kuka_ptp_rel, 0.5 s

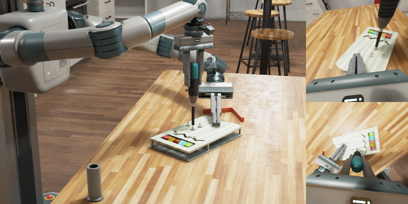R joints 99 12 -83 72 -85 101 -74, 685 -26 216, 0 0 -100, -71 -70 0, 35. L joints 73 32 -79 77 -71 46 135, 760 30 55, 22 -77 -61, -96 -27 0, 4. Torso joints 583. Base. Camera 1136 -1682 720, -32 89 -32, 94 34 -1

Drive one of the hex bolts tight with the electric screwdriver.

R: PTP_REL {A1 -0.92, A2 0.18, A3 -0.38, A4 0.37, A5 -0.62, A6 -0.81, A7 0.01}
R: GRIP(0.0)
L: PTP_REL {A1 -0.02, A2 -0.05, A3 0.02, A4 -0.12, A5 0.04, A6 0.04, A7 -0.07}
L: GRIP(6.8)
